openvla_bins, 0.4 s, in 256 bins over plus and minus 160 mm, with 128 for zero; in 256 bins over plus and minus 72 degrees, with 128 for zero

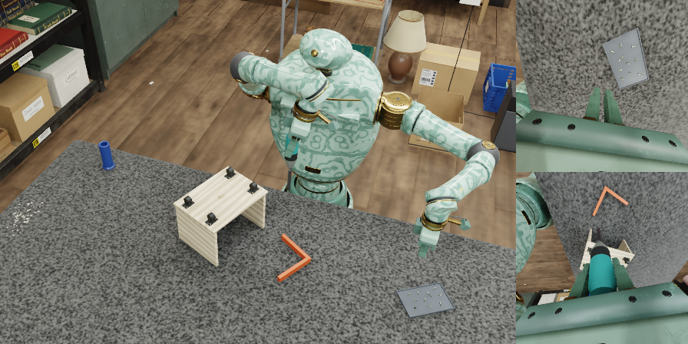R 89 -68 1463, -27 69 67, -16 65 -74, 37. L 490 234 1540, -2 75 67, -39 61 -69, 9. Base. Camera 2087, 2 -75 -66

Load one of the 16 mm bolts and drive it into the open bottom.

128 128 128 128 128 128 0 140 149 134 128 124 124 22 128 128 128
